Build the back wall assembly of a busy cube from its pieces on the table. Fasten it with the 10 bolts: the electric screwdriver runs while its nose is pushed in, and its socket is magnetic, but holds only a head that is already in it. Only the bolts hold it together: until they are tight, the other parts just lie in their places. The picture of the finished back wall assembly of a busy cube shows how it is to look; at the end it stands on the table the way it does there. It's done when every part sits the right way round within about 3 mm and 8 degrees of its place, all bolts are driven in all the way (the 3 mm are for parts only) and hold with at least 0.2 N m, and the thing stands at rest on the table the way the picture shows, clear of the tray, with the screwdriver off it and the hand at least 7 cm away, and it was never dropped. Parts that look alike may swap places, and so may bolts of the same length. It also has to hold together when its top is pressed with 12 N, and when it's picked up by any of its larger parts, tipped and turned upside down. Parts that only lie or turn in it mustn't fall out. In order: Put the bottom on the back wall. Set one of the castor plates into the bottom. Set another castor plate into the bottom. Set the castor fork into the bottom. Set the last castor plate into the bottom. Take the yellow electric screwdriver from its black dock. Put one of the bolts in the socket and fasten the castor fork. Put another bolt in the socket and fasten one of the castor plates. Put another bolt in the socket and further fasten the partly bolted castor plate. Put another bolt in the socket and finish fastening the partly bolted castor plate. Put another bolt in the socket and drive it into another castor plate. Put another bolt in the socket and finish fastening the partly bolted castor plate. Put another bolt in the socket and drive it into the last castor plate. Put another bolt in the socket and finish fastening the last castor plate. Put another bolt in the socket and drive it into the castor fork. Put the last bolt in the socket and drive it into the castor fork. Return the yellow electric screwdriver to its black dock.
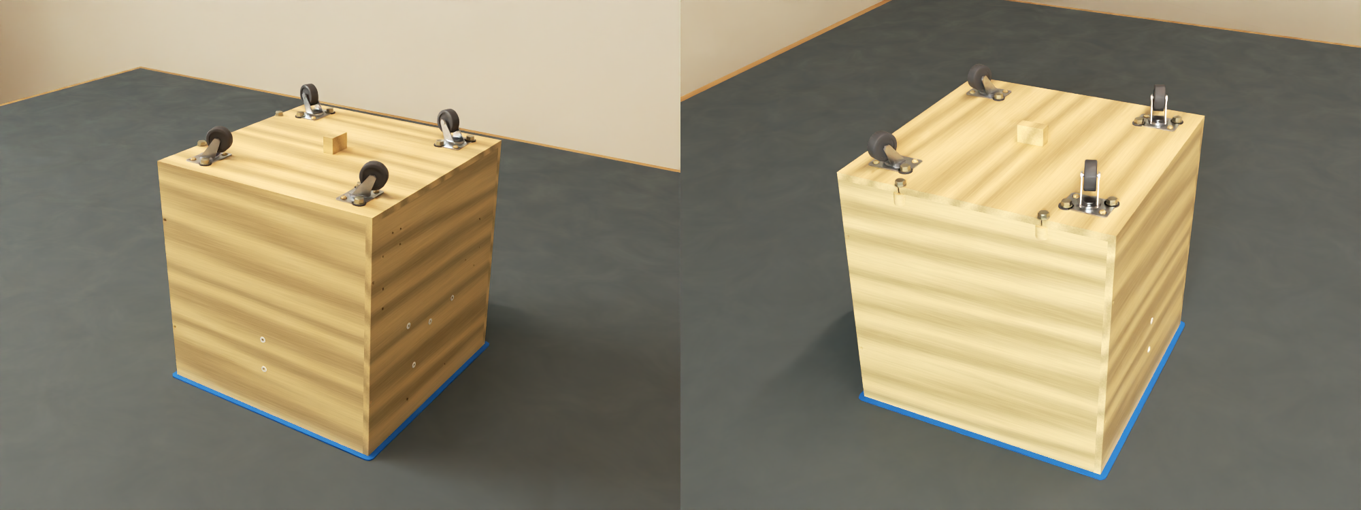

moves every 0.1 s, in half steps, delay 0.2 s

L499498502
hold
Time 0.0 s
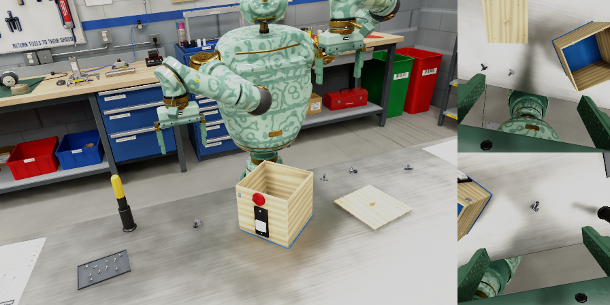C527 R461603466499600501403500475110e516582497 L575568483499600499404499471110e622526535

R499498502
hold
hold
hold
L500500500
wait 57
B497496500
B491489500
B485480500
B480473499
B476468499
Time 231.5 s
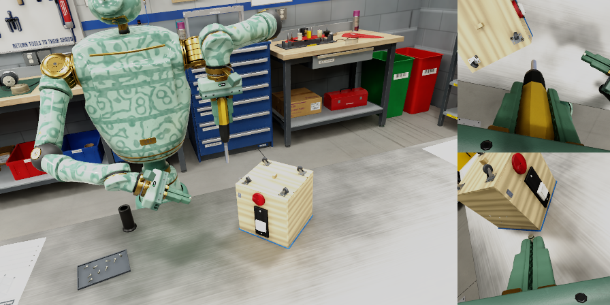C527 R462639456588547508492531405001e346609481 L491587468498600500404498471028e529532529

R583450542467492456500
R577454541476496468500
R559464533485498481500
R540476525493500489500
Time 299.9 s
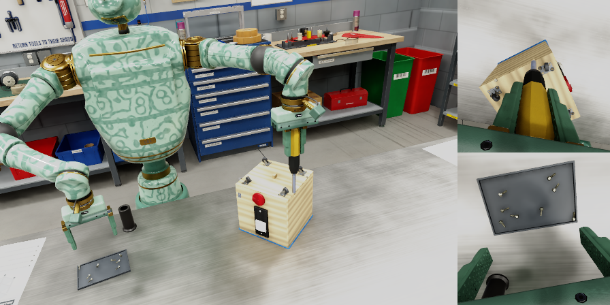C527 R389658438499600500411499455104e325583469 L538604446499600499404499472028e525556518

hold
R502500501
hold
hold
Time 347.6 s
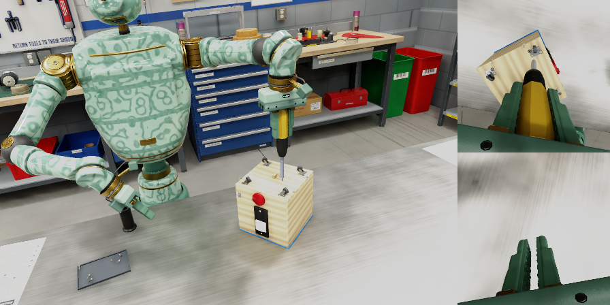C527 R427650448556583504562462431009e332597474 L531592448498600500404498472028e526550520

R397542462482462545500 L502516501
R401546461484462545500 L497506501
R405548462486464544500
R413546465491470537500
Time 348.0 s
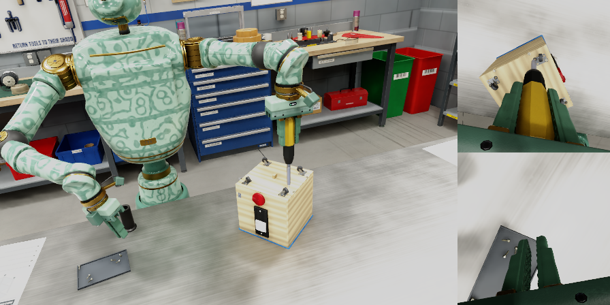C527 R405659439526597501587478456009e329591471 L534597447499600499404498472028e526553519

R420542469496476528500
R438532477497486516500
R459522485
R481512494499498502500
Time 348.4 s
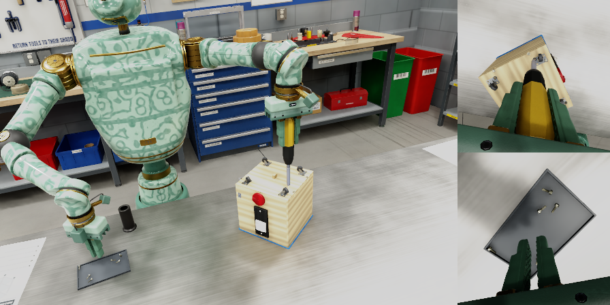C527 R386668431502600499597498476009e331591471 L534597447499600499404498472028e526553519

hold
hold
hold
hold
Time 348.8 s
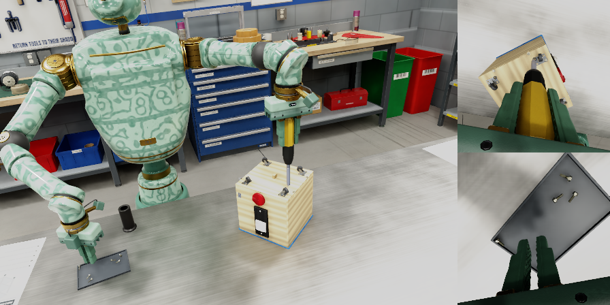C527 R382671430500600499597500477009e330592471 L534597447499600499404498472028e526553519

hold
hold
hold
hold
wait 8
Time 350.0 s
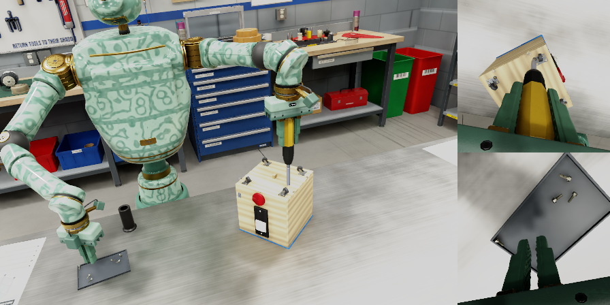C527 R383671430500600499597499477009e330592471 L534597447499600499404498472028e526553519

L499500502
L499502502
L497506501
L497508501
L497506501
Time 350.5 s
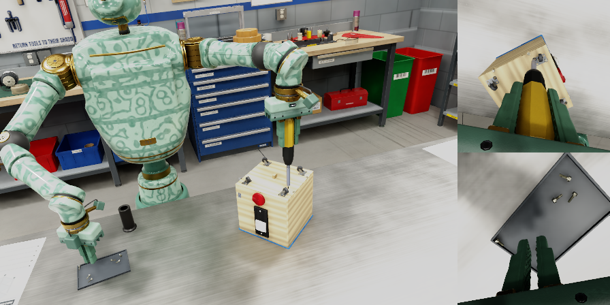C527 R383671430500600499597499477009e330592471 L534598447499600500404498472028e526553519

L497504501
L497506501
L499508502
L499508502
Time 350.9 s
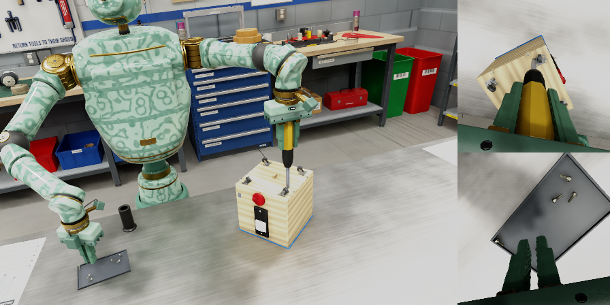C527 R383671430500600499597499477009e330592471 L533600447499600499404499472028e526554519

L499506502
L500504500
L499496502
hold
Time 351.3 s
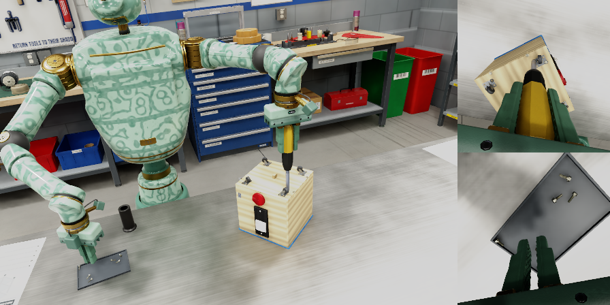C527 R383671430500600499597499477009e330592471 L533602447499600500404498472028e526555519

hold
hold
hold
hold
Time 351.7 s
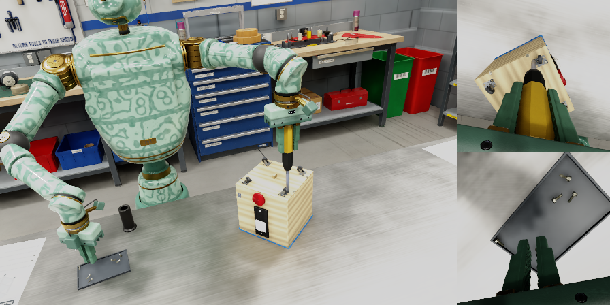C527 R383671430500600499597500477009e330592471 L533602447498600499404498472028e526555519

hold
L500500500
L500506500
L500514500
L502514501
L501510503
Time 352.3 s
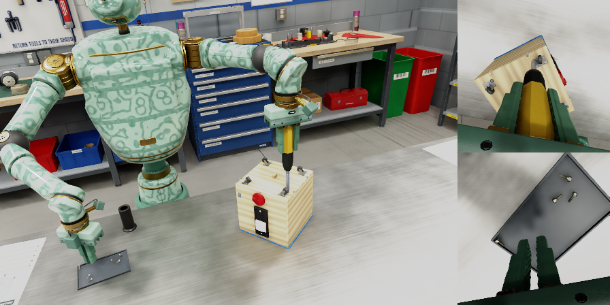C527 R382670430500600498597499477009e330592471 L533602447499600500404499472028e526555519

hold
L499508502
L498508499
hold
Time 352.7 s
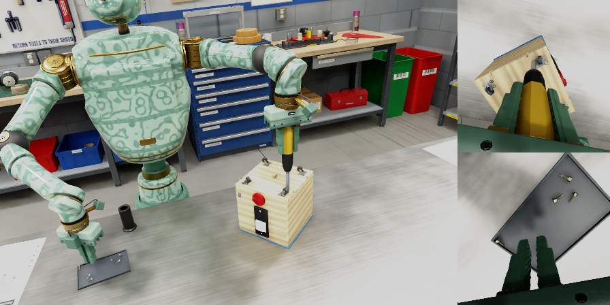C527 R382671430500600498597499477009e330592471 L533603447499600499404498472028e526556519

L501508498
L503508499
L504508501
hold
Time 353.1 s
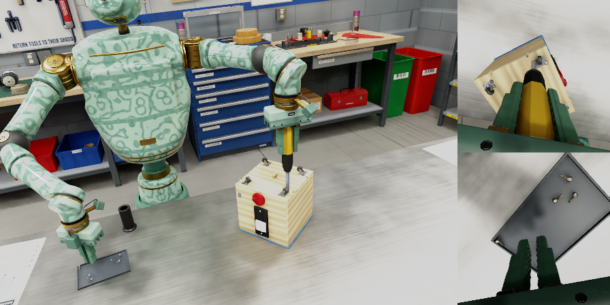C527 R382671430500600498597499477009e330592471 L533603447499600500404499472028e526556519

L499508502
hold
hold
hold
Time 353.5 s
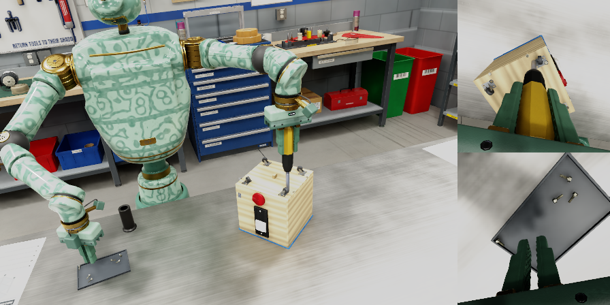C527 R382670430500600498597499477009e330592471 L533603447499600499404499472028e526556519

hold
hold
Le499516502
hold
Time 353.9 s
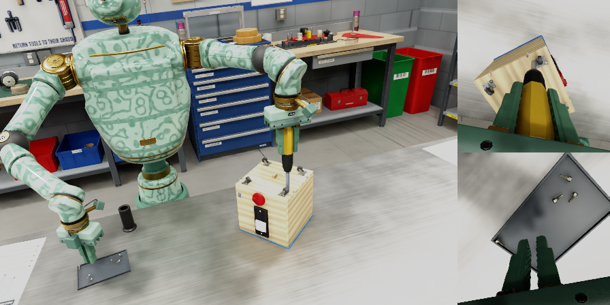C527 R382670430500600498597499477009e330592471 L533603447499600499404499472028e526556519

hold
L500508500
hold
hold
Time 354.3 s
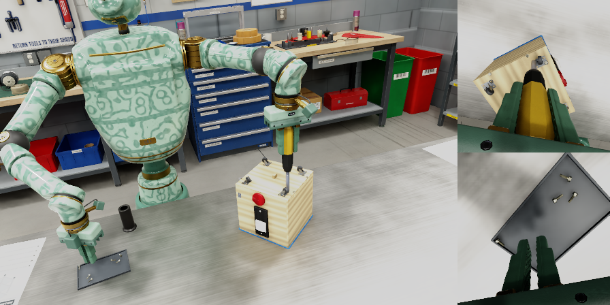C527 R382671430500600498597499477009e330592471 L533603447499600499404498472028e526558519

hold
L500508500
hold
hold
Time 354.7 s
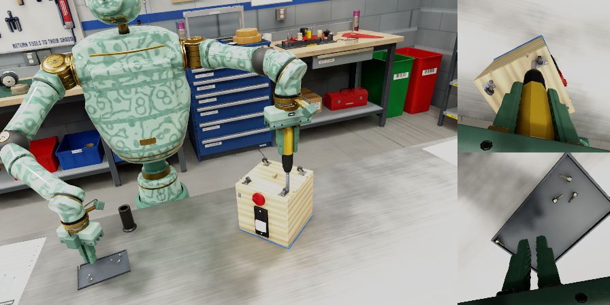C527 R382671430500600498597499477009e330592471 L533603447499600500404499472028e526558519

L500508500
hold
hold
L499508502
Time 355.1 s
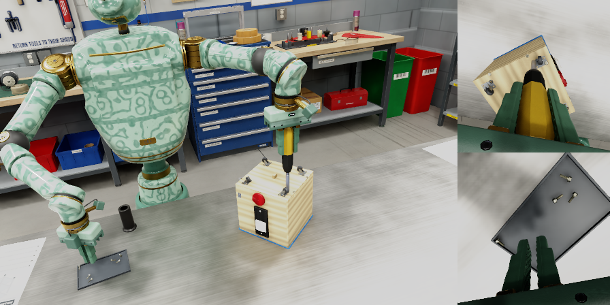C527 R382670430500600498597499477009e330592471 L533604447499600500404499472028e526558519

hold
hold
L500510500
hold
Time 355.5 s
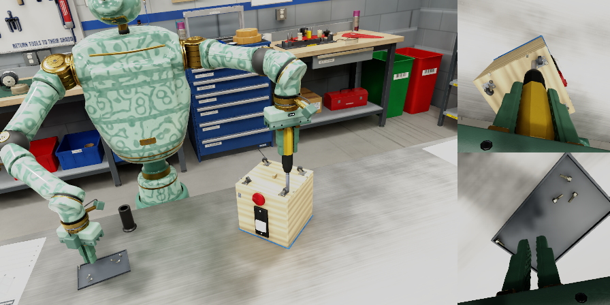C527 R382670430500600498597499477009e330592471 L533604447499600499404499472028e526558519

L500508500
hold
hold
hold
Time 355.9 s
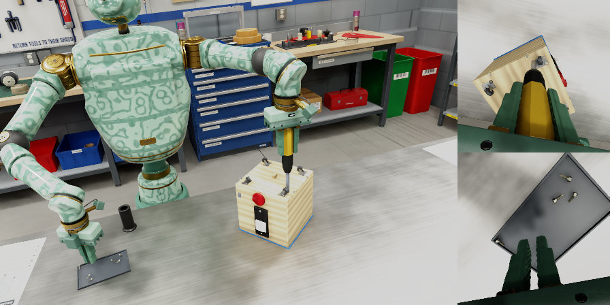C527 R382670430500600498597499477009e330592471 L533604447499600500404499471028e526558519

hold
L500510500
hold
hold
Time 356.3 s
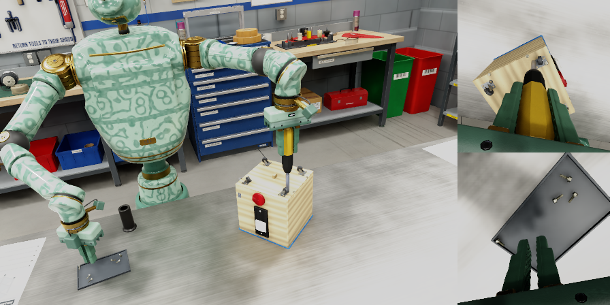C527 R382670430500600498597499477009e330592471 L533604447499600500404499471028e526558519

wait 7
R501500498
R499506496
R499510491
R496516484
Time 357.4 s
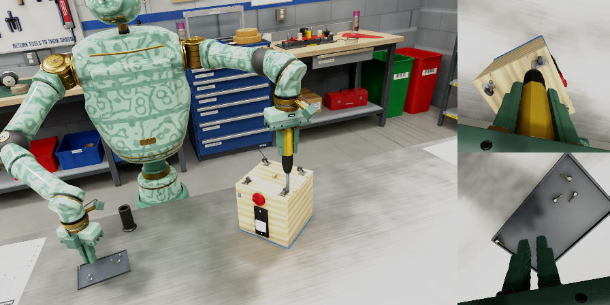C527 R382671430500600498597499477009e330592471 L533604447499600500404499471028e526558519

R496520480
R499522483
R499520489
R499518496
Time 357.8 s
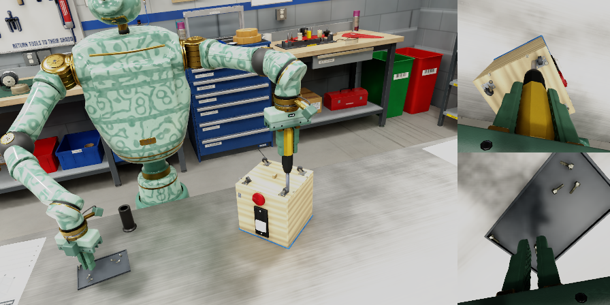C527 R382674426500600499597499477009e333593471 L533604447499600500404499471028e526558519

R501516498
R501512498
R501508498
hold
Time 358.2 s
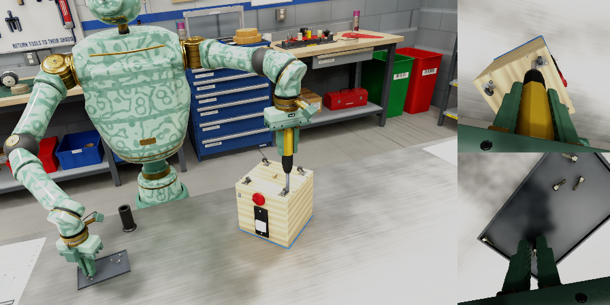C527 R382678425500600499597500477009e336595472 L533604447499600500404499471028e526558519

hold
R500498500500500500503
R500500500500500500503
R500500500500500500496
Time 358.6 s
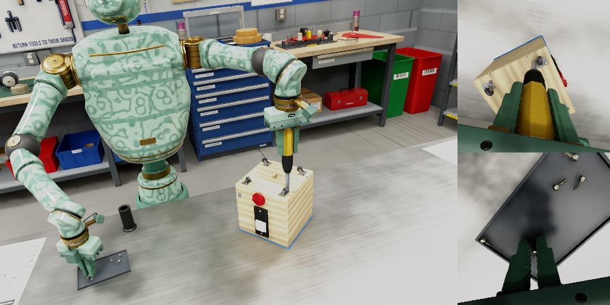C527 R382679425500600499597499477009e337595472 L533604447499600500404499471028e526558519

hold
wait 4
R499498502
R498498506
R496498511
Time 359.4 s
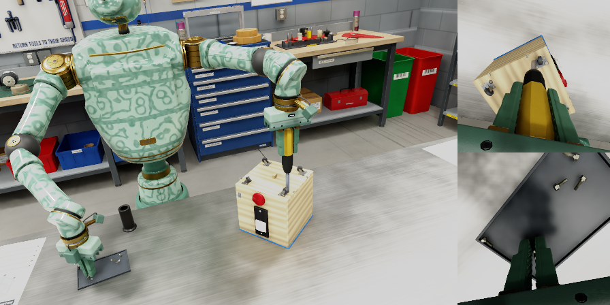C527 R381679425500600499597499477006e337595472 L533604447499600500404499471028e526558519

R496500511
R498502508500500500505
hold
hold
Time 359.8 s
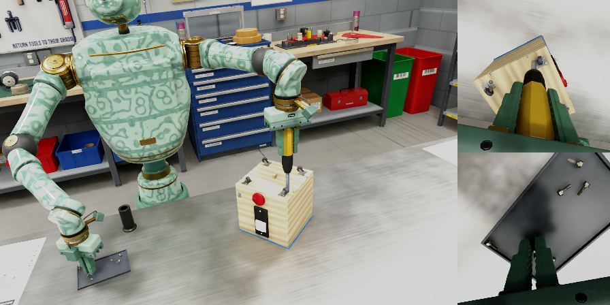C527 R381679427500600498597499477006e334595472 L533604447499600500404499471028e526558519

hold
hold
R502496501
R502492501
R500484500500504500500
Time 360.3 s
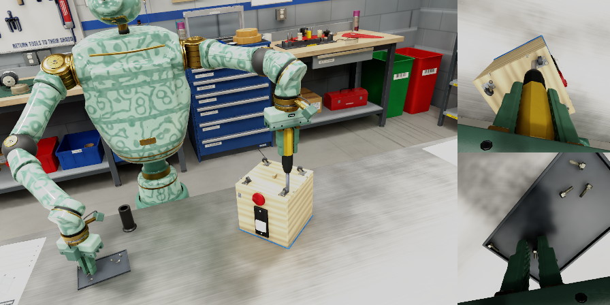C527 R381679428500600498597499477011e334595473 L533604447499600500404499471028e526558519

R499476497500508500500
R499472496500514500500
R500472494500524500500
R500476494502524501500
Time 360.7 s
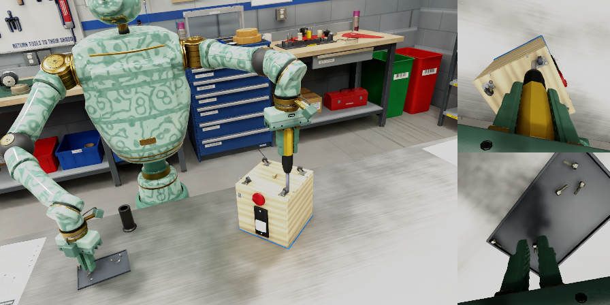C527 R381675428500600498596499473011e333594472 L533604447499600500404499471028e526558519

R499482496502520501500
R501490498500512500500
hold
hold
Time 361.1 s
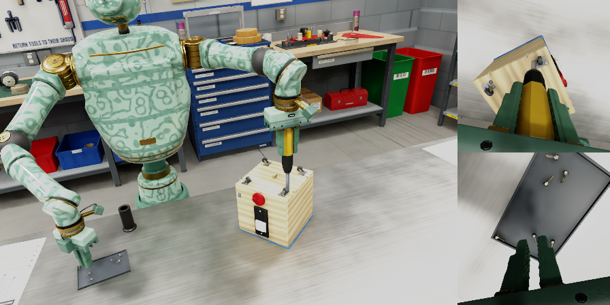C527 R381670427500600499591499458011e331592471 L533604447499600500404499471028e526558519

hold
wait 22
R501502498500500500503
R499506496
R498514493500500500495
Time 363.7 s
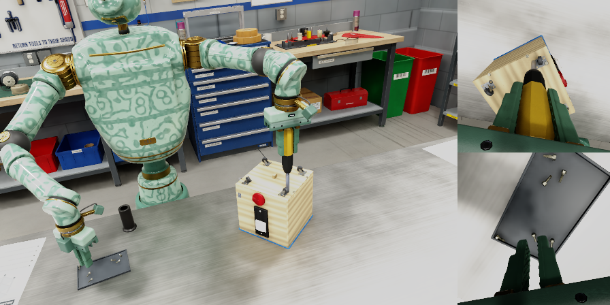C527 R381670427500600498591499458011e331592471 L533604447499600500404499472028e526558519

R495520488
R494522486
R495522488499502502500
R495520494
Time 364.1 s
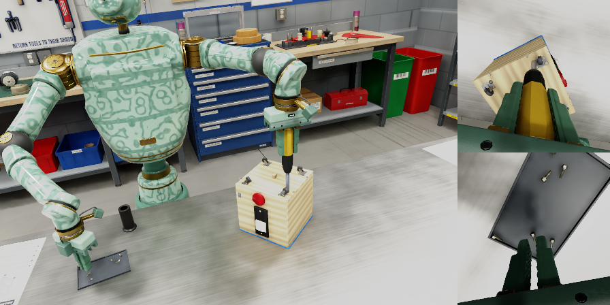C527 R380673425500600499591499458008e333593471 L533604447499600500404499472028e526558519

R499516497500500500500
R499514497
R498510499
R500506500
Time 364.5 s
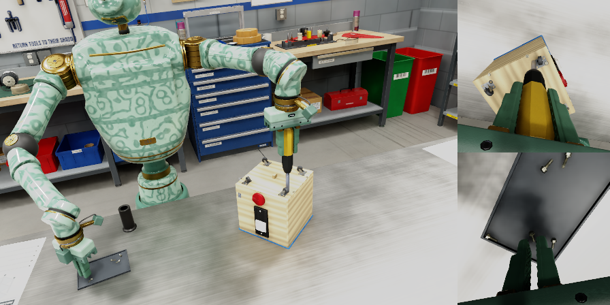C527 R379677423500600499590500457008e336595472 L533604447499600500404499472028e526558519

hold
hold
R500500500500500500503
R500500500500500500503
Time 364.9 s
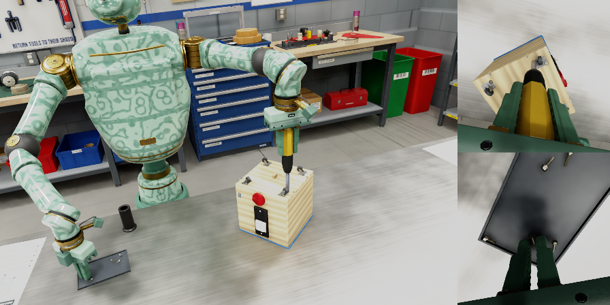C527 R379679423500600499590500457008e337595472 L533604447499600500404499472028e526558519

R500500500500500500503
R501500503500500500496
R503500505
R503502505
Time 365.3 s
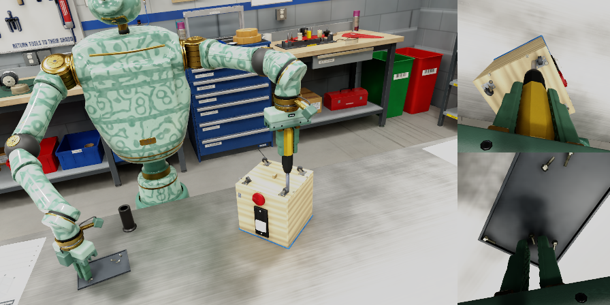C527 R379679423500600499590500457011e337595472 L533604447499600500404499472028e526558519

hold
R502502501
R502500501500500500495
hold
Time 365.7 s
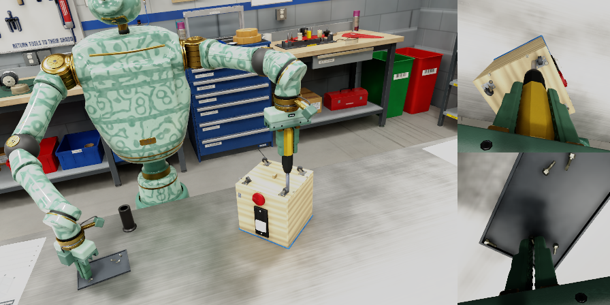C527 R379679424500600499590500457004e336595472 L533604447499600500404499472028e526558519

hold
hold
R501500498
hold
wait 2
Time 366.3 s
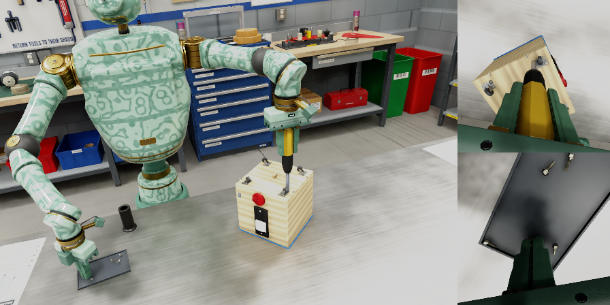C527 R380679424500600499590500457001e336596472 L533604447499600500404499472028e526558519

hold
hold
hold
hold
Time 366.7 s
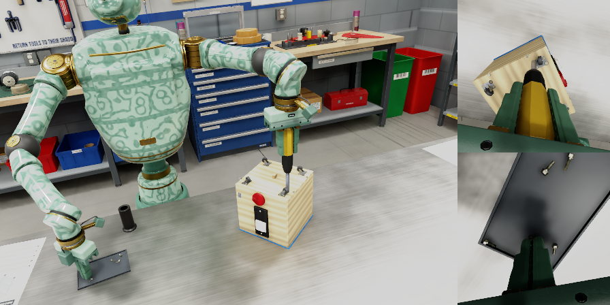C527 R380679424500600499590500457001e337596472 L533604447499600500404499472028e526558519

hold
hold
hold
hold
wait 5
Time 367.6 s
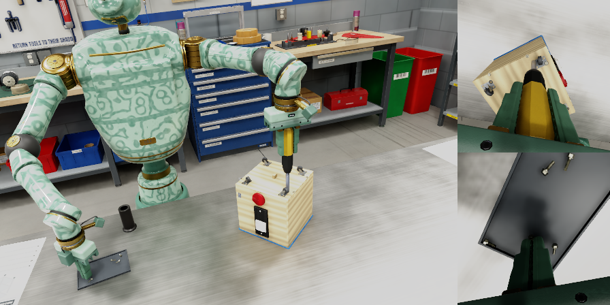C527 R380679424500600499590500457001e337596472 L533604447499600500404499472028e526558519

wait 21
R500498500 L500506500
R502492501 L502504501
R510484503501502496500 L502500501
R524470510501508490500 L502492501
R543458517504514480500 L499484502
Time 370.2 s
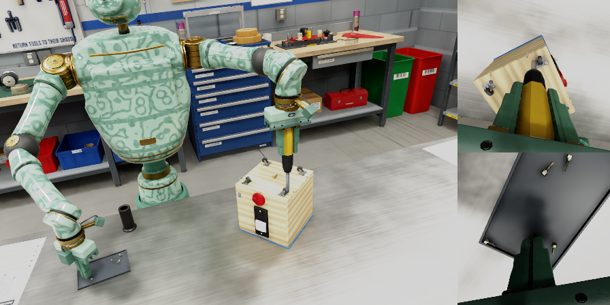C527 R380678424500600499590499457001e336595472 L533604447498600500404498472028e526558519

R563450526507520471500 L495468503
R578448532509524465500 L485452508
R585450537509526463500e482498503 L466452517
R588452540512526462500 L444458525
